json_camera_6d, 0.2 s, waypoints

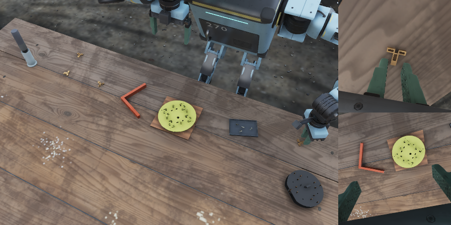R 5 -263 1036, 2 58 81, 90 35 -27, 110. L 530 101 1184, 3 58 81, -3 -81 58, 22. Base. Camera 1068, -3 -58 -82
{"right": {"position": [0.005, -0.263, 1.036], "rotation": [0.442, -0.737, 0.512, 0.897, 0.348, -0.274], "gripper": 0.110}, "left": {"position": [0.530, 0.101, 1.184], "rotation": [-0.999, 0.041, 0.005, -0.030, -0.812, 0.583], "gripper": 0.022}, "base": [0.000, 0.000, 0.000]}

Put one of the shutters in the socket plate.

{"right": {"position": [0.005, -0.263, 1.036], "rotation": [0.442, -0.737, 0.512, 0.897, 0.348, -0.274], "gripper": 0.110}, "left": {"position": [0.530, 0.104, 1.188], "rotation": [-0.999, 0.041, 0.005, -0.030, -0.812, 0.583], "gripper": 0.022}, "base": [0.000, 0.000, 0.000]}
